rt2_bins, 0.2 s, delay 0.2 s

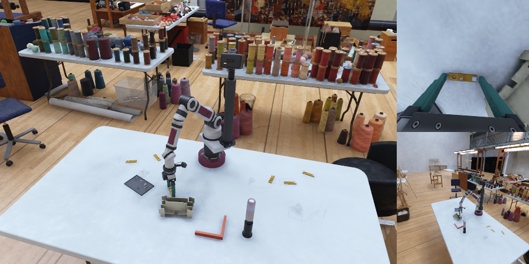R 342 141 14, 0 -1 -100, 13 99 0, 80. Camera 774 1251 1174, -40 -73 -55, -88 48 0

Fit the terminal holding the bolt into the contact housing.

0 128 128 128 128 128 128 65
